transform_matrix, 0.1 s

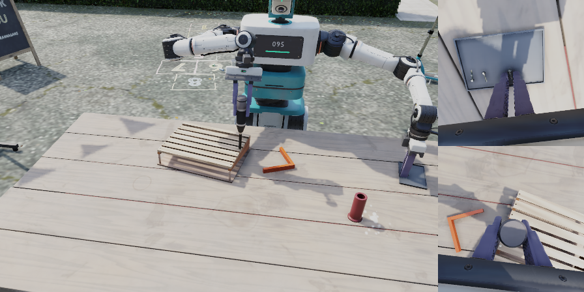R 476 -115 241, 35 0 -94, 0 -100 0, 36. L 445 528 15, 1 0 -100, 98 -18 1, 9. Base. Camera 1634 -20 875, -82 -13 -56, -15 99 0
right matrix: 0.936 0.005 0.352 0.476 0.003 -1.000 0.005 -0.115 0.352 -0.003 -0.936 0.241; gripper: 0.036
left matrix: 0.177 0.984 0.006 0.445 0.984 -0.177 -0.002 0.528 -0.001 0.006 -1.000 0.015; gripper: 0.009
base: 0.000 0.000 0.000

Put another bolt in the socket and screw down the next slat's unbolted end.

right matrix: 0.937 0.005 0.349 0.476 0.003 -1.000 0.005 -0.115 0.349 -0.004 -0.937 0.236; gripper: 0.020
left matrix: 0.185 0.983 0.006 0.446 0.983 -0.185 -0.003 0.528 -0.002 0.006 -1.000 0.013; gripper: 0.000
